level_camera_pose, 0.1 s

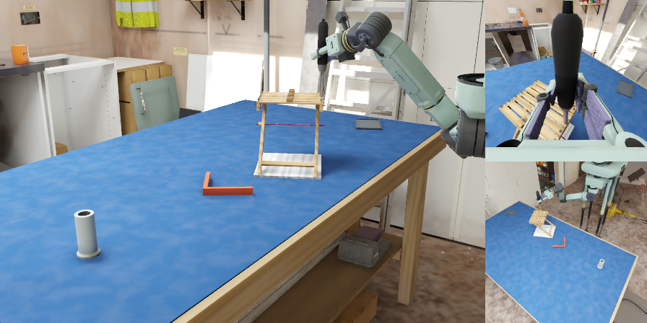R 226 198 1569, -39 34 85, 91 -1 42, 28. Base. Camera 529, 0 32 95, 100 1 0
R557550642461534585591499542028 B500500500

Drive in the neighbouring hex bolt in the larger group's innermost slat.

R556551642461535585591499542001
